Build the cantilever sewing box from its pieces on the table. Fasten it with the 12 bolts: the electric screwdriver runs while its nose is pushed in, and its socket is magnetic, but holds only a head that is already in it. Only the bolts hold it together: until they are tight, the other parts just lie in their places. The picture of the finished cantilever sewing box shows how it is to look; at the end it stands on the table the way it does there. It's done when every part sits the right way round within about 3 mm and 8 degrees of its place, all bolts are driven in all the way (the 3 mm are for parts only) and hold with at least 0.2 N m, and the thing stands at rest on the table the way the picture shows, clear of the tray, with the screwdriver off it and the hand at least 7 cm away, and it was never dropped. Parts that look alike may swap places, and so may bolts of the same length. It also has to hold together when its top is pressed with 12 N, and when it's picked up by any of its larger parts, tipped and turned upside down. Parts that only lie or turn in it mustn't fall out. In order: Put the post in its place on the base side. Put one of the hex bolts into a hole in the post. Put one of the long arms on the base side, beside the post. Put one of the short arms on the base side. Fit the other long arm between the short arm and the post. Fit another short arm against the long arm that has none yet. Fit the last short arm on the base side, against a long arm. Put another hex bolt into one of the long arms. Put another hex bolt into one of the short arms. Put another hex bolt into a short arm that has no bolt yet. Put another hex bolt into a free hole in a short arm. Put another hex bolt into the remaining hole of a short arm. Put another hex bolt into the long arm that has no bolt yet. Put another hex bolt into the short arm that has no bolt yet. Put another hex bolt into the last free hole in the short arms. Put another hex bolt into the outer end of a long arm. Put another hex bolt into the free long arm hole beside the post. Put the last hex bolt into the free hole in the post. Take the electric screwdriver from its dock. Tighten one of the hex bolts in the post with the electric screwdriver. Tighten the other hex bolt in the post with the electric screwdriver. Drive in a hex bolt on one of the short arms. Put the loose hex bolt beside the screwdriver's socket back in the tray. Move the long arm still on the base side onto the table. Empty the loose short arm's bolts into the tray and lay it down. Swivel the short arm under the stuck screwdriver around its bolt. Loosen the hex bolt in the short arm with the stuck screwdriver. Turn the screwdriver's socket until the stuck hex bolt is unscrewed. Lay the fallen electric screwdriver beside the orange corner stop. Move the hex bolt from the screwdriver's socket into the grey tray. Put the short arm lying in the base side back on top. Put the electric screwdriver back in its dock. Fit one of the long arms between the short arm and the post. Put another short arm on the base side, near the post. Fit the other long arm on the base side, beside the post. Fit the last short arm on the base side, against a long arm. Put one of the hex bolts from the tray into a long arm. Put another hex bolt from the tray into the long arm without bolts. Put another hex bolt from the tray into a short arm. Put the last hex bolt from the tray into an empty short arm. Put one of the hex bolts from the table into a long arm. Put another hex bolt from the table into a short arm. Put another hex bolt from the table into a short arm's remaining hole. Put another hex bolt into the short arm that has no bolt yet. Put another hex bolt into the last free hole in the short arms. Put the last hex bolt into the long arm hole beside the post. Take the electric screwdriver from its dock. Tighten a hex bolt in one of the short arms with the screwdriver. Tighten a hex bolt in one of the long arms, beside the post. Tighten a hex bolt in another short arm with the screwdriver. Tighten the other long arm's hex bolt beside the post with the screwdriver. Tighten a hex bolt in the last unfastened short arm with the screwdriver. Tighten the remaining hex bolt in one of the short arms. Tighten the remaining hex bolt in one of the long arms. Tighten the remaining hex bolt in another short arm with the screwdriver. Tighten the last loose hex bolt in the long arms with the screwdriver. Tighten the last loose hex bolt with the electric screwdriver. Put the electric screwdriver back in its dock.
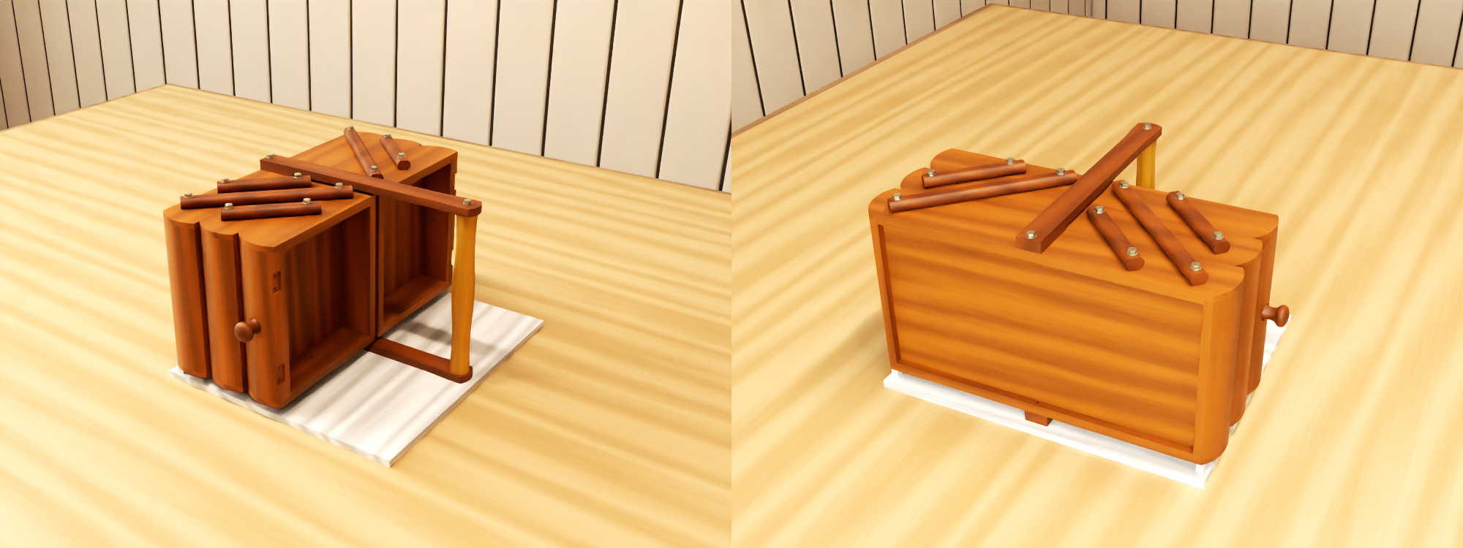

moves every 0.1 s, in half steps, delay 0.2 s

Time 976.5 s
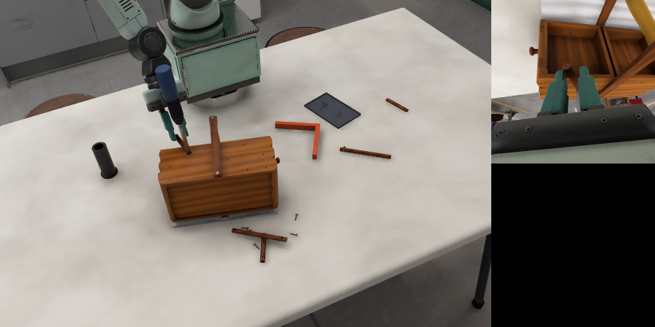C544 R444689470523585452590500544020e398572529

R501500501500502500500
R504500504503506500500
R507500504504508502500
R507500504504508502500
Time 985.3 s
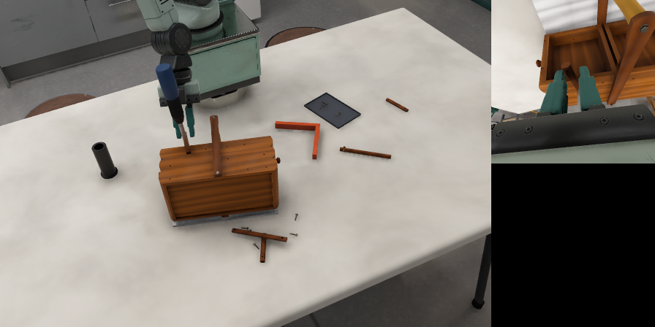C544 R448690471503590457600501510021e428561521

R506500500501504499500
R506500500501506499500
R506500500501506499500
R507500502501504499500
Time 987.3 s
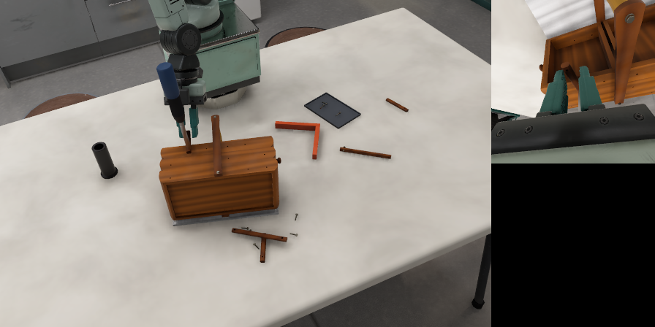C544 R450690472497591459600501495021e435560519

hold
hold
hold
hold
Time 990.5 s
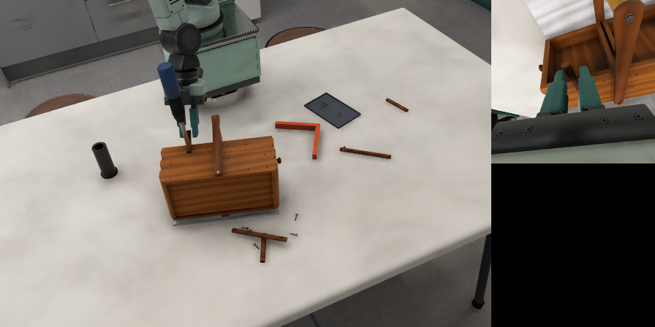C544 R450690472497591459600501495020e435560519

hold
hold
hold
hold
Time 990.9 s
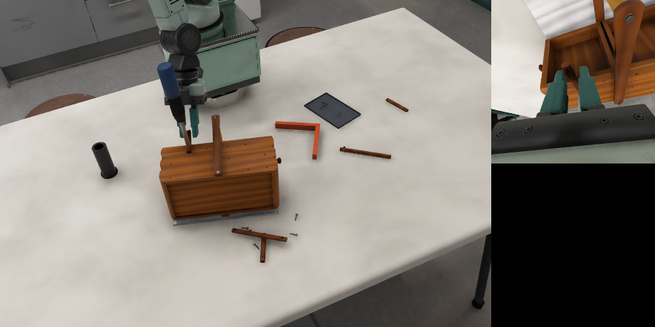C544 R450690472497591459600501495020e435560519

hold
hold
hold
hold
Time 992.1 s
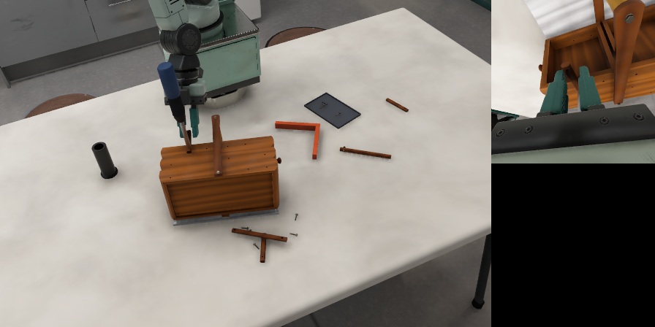C544 R450690472497591459600501495020e435560519

hold
hold
hold
hold
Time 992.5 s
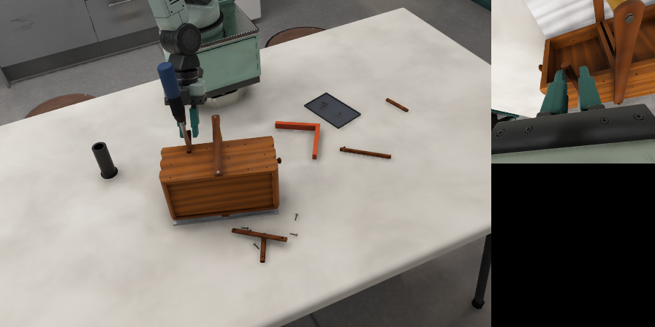C544 R450690472497591459600501495020e435560519

hold
hold
hold
hold
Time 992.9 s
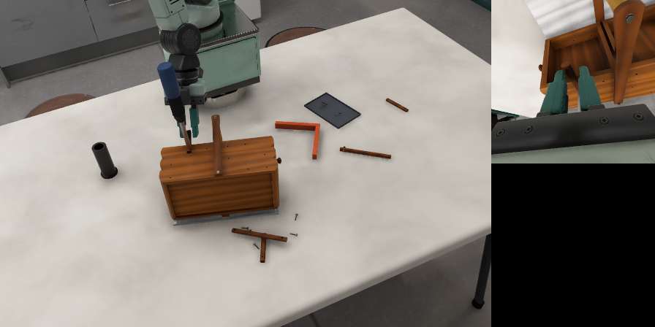C544 R450690472497591459600501495020e435560519

hold
hold
hold
hold
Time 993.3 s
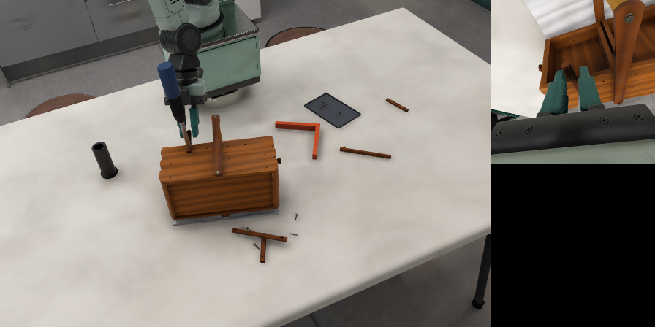C544 R450690472497591459600501495020e435560519

hold
hold
hold
R500496500
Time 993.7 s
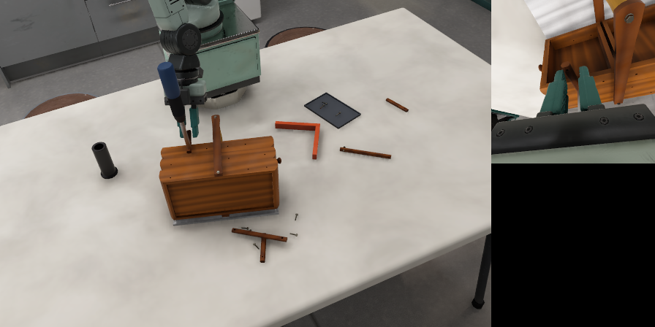C544 R450690472497591459600501495020e435560519

R497492500
R497484503
R498474507
R495468510503502500500
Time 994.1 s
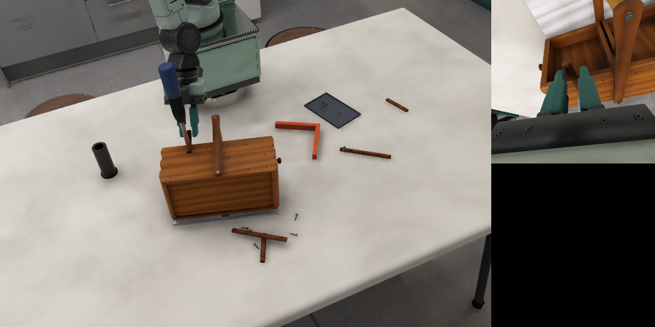C544 R450689472498591459600500495020e436558521

R487468512
R483472511504502502500
R480478511506504500500
R480478508506504500500
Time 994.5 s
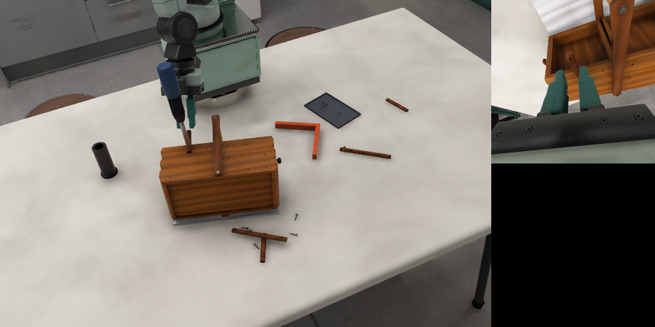C544 R448682474497592461600501494020e442553530

R478480509506504500500
R481480509504504499500
R477476511504504499500
R473472512507506499500
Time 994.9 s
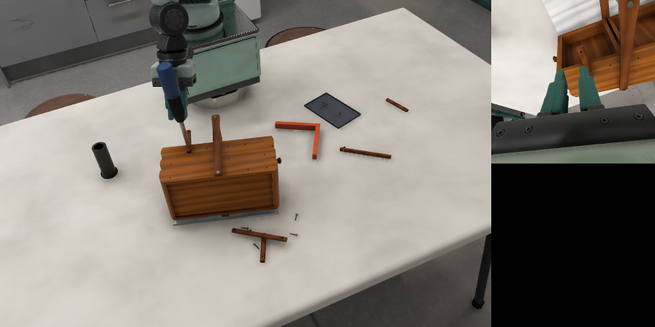C544 R443677476496593465600501491020e452550535

R470470515510506499500
R464464517510508499500
R458454520511510500500
R463442519513508499535
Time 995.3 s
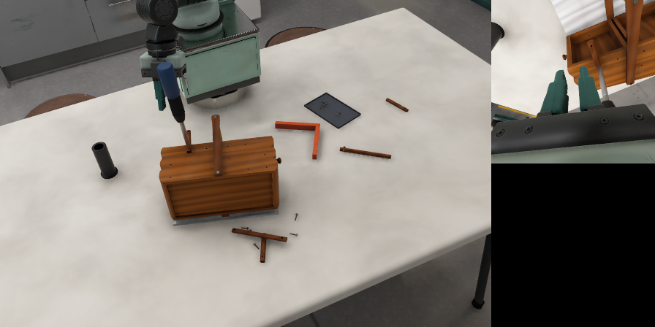C544 R439671478496595469599500488020e458549540

R474432513513508499500
R487428507510508499500
R496426504510506499500
R497424503510506499500
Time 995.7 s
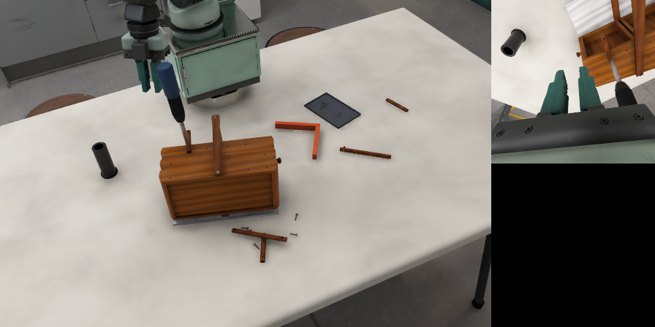C544 R431657482496598479598500481028e456545552

R499424501510506499500
R500424503510506499500
R501424501509506497500
R504426499509506497500
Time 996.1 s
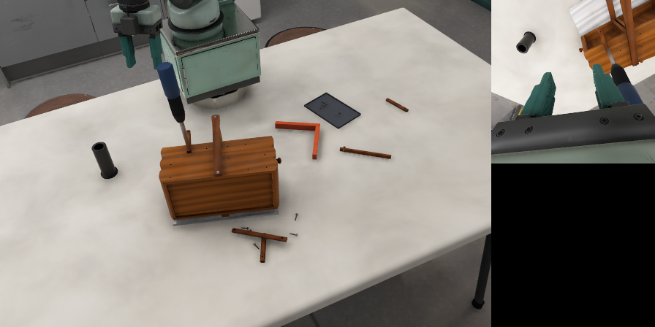C544 R431642483496599485597500478055e448544561

R510428490510504496500
R521444475509504497500
R534472454509502497500
R543492441507500499500e606514417
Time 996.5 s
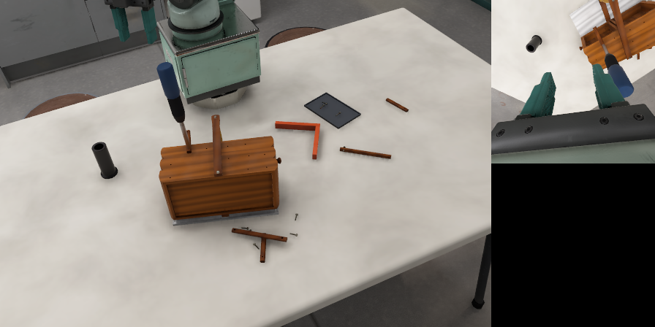C544 R432624482498600493596500473055e446543563

R544502439507500499500
R546506441
R539508448504500499500
R530510459
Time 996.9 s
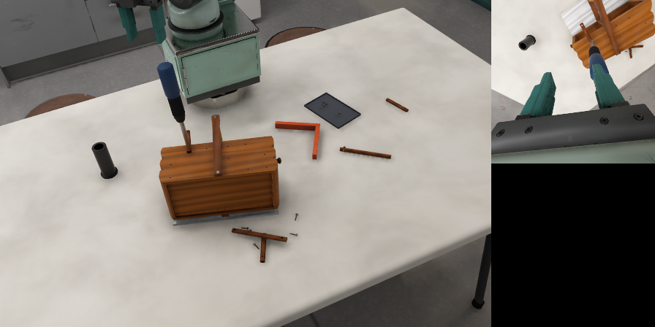C544 R441622469498600498596501472055e466548546

R516514476501500499500
R506514489
hold
hold
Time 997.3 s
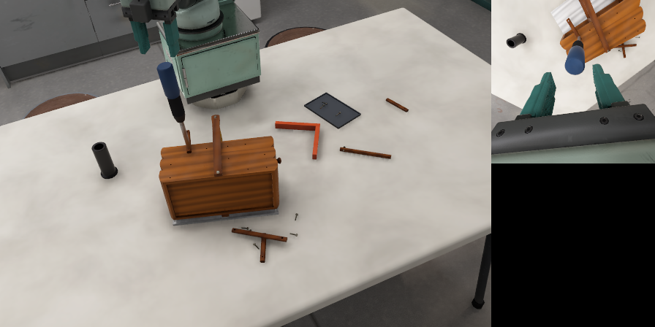C544 R447625462499600500596501473055e471551538

hold
hold
hold
hold
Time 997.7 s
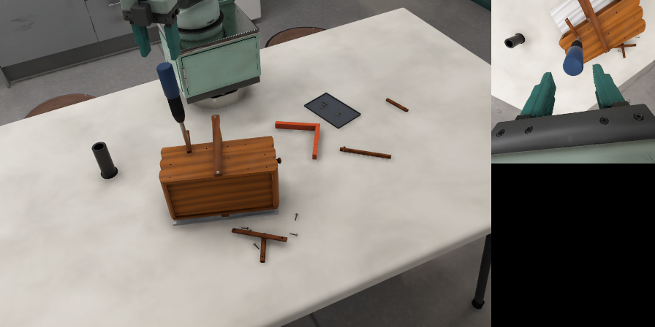C544 R447625462499600500596501473055e471551538

hold
hold
hold
hold
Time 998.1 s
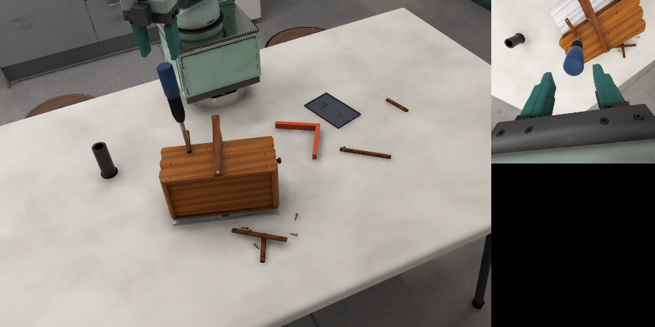C544 R447625462499600500596501473055e471551538

hold
hold
hold
hold
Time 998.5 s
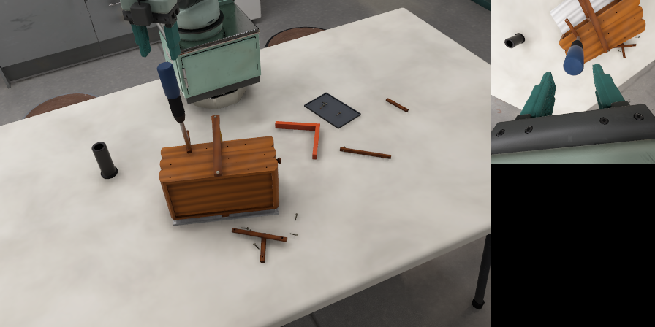C544 R447625462499600500596501473055e471551538

hold
hold
hold
hold
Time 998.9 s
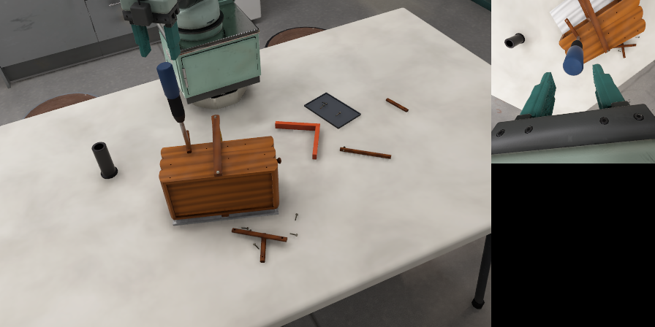C544 R447625462499600500596501473055e471551538

hold
hold
hold
hold
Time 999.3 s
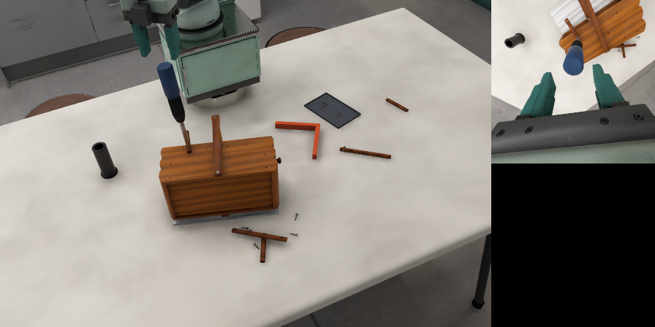C544 R447625462499600500596501473055e471551538

hold
hold
hold
hold
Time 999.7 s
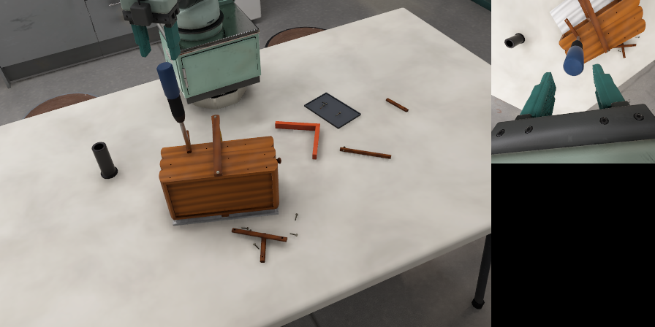C544 R447625462499600500596501473055e471551538

hold
hold
hold
hold
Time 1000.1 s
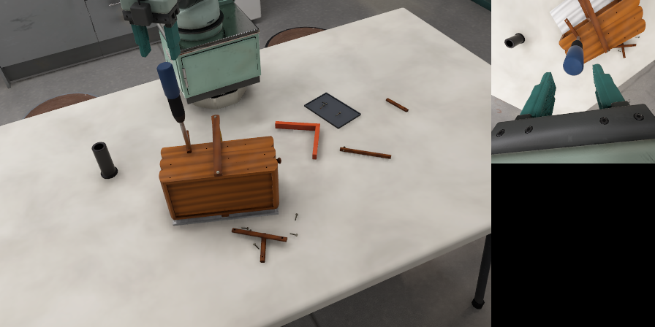C544 R447625462499600500596501473055e471551538

hold
R501504501
R501514501499504496500
R500526503496508493500
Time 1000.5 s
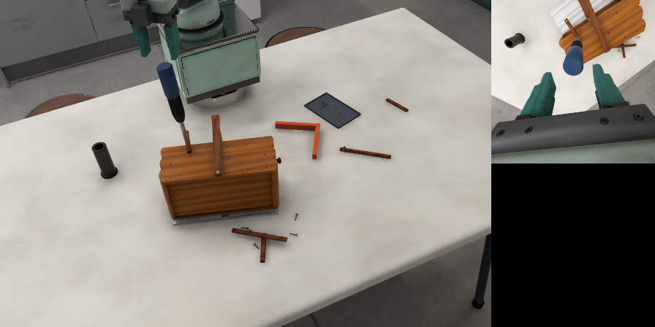C544 R447625462499600500596501473055e471551538

R498532504496510493500
R500534503497508494500
R501534501499504496500
R503536500
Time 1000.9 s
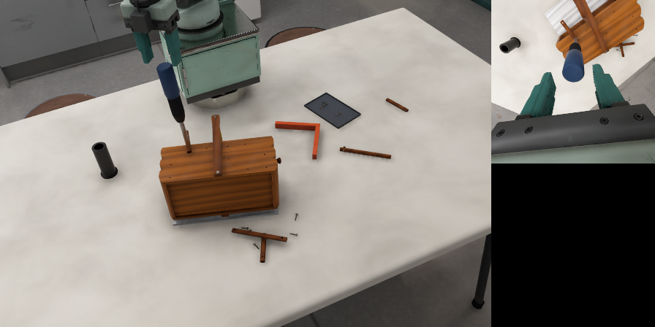C544 R447631463504600498594496467055e470551538

R501536499
R501536499
R501534499
R501536499
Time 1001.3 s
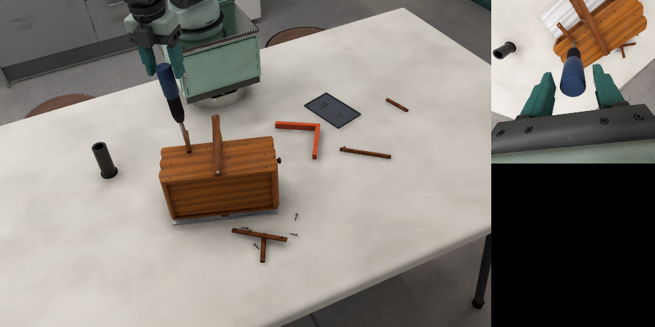C544 R447639462505600498594494466055e471553535

R503536500
R501534499
R501528499
R501518501
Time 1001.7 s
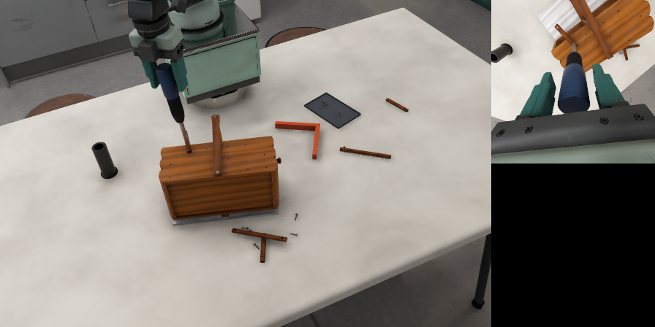C544 R448647462505600498594494466055e473554532

R500510500
hold
hold
hold
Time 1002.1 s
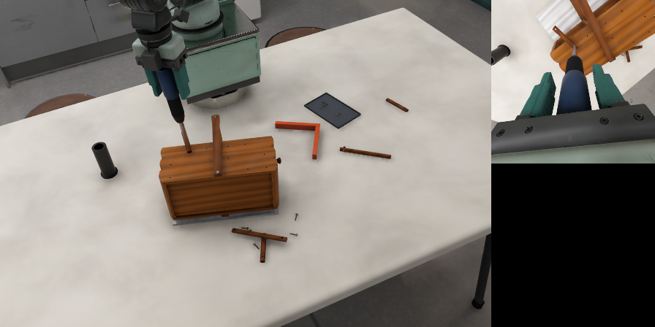C544 R448651462505600498594494466055e473555531

Re462486509
hold
hold
hold
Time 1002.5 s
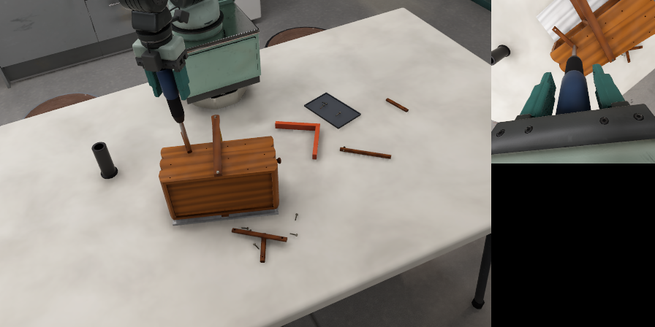C544 R448651462505600498594494466055e468553532

hold
hold
hold
hold
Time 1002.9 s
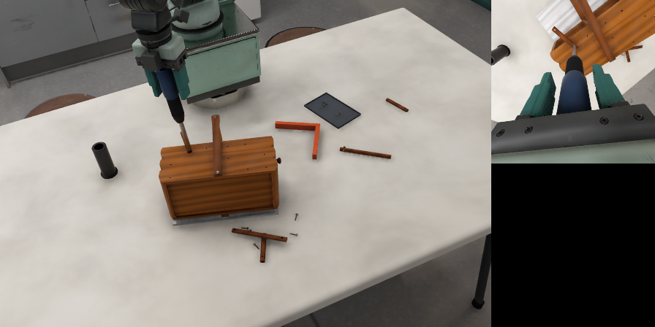C544 R448651462505600498594494466055e468553532

hold
hold
hold
hold
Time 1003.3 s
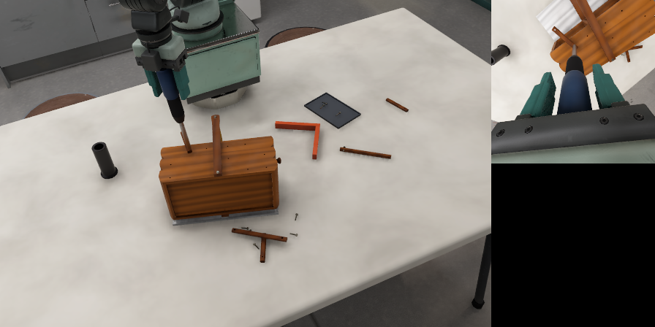C544 R448651462505600498594494466055e468553532

hold
hold
hold
hold
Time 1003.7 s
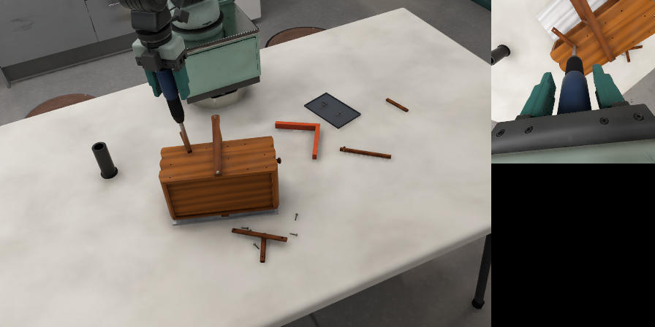C544 R448651462505600498594494466055e468553532

hold
hold
hold
hold
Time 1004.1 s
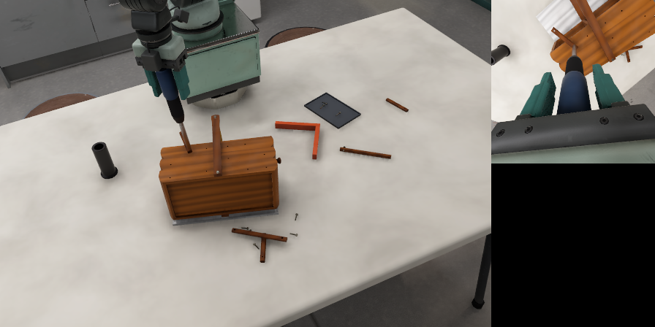C544 R448651462505600498594494466055e468553532

hold
hold
hold
hold
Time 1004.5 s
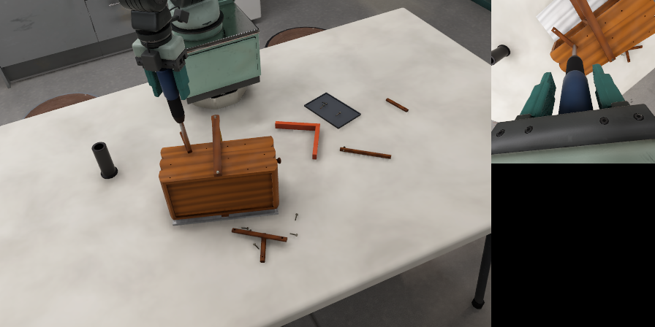C544 R448651462505600498594494466055e468553532

hold
hold
hold
hold
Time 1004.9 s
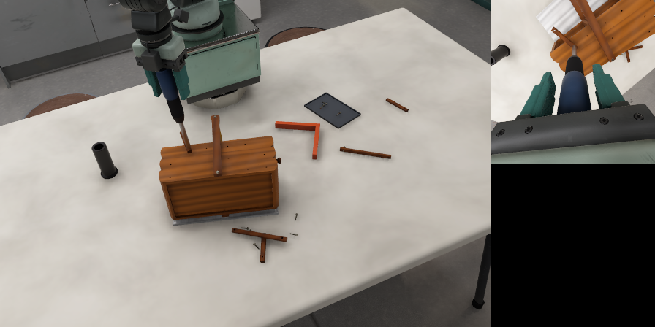C544 R448651462505600498594494466055e468553532

hold
R500502500
R500504500
R500504500
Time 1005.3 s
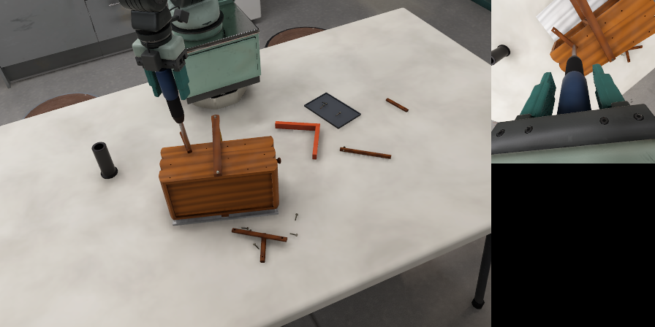C544 R448651462505600498594494466055e468553531

R500504500
R500504500
R500506500
hold
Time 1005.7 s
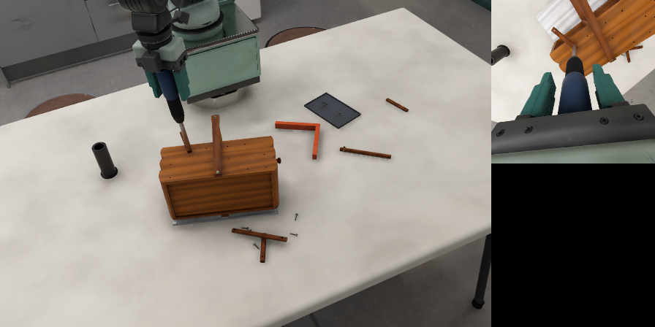C544 R448652462505600498594494466055e468554531

R500504500
R501504499
R501506499
R500504500
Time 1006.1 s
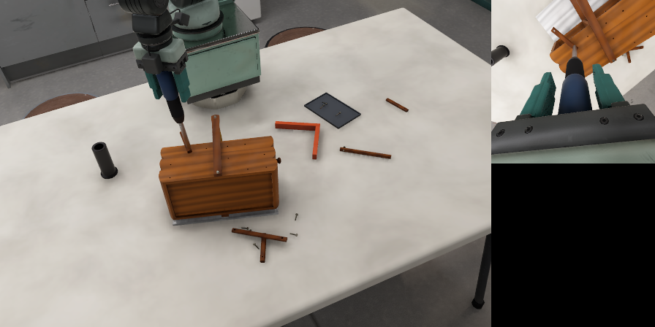C544 R448653462505600498594494466055e469554530

R501504501
R500500500
hold
hold
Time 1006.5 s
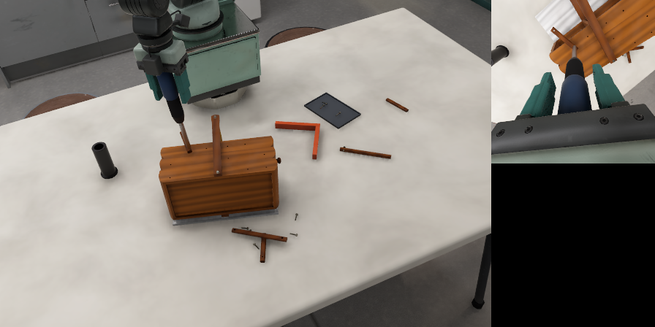C544 R448653462505600498594494466055e469554530

hold
hold
hold
hold
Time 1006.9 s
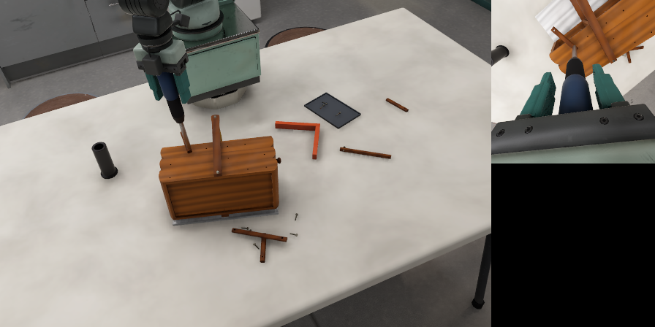C544 R448653462505600498594494466055e468554530

hold
hold
hold
hold
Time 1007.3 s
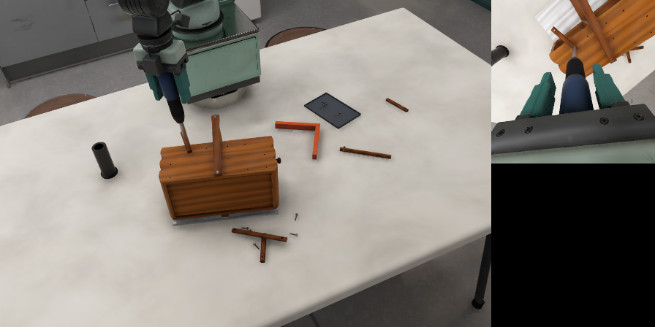C544 R448653462505600498594494466055e468554530

hold
hold
hold
hold
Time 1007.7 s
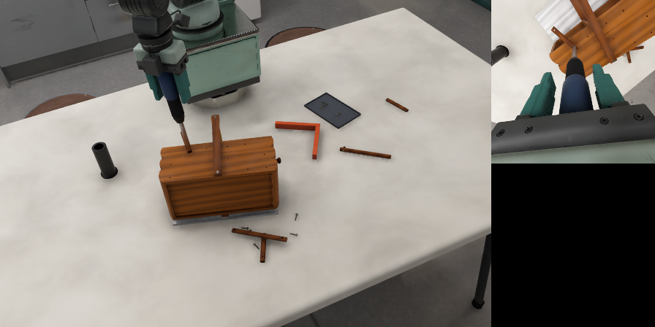C544 R448653462505600498594494466055e469554530

hold
hold
hold
hold
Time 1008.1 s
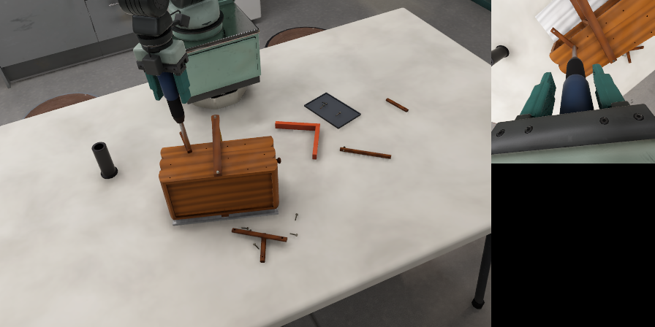C544 R448653462505600498594494466055e468554530

hold
hold
hold
hold
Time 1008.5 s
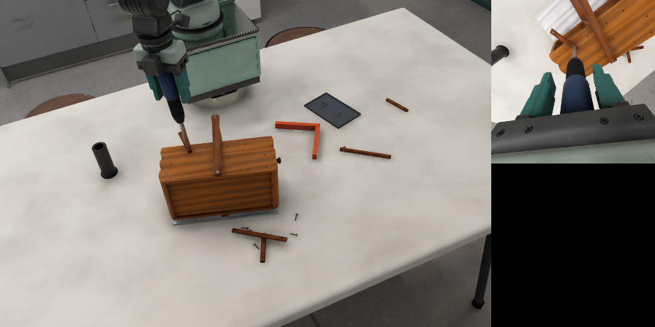C544 R448653462505600498594494466055e468554530

hold
hold
hold
hold
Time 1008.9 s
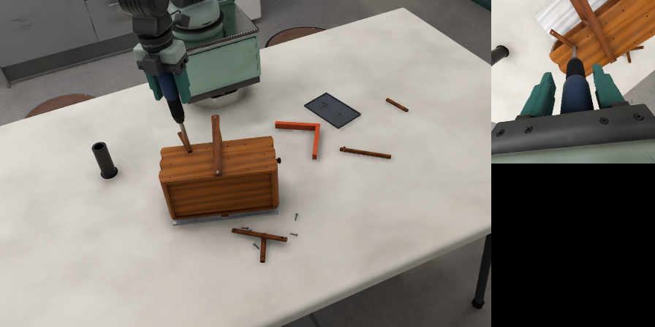C544 R448653462505600498594494466055e468554530

hold
hold
hold
hold
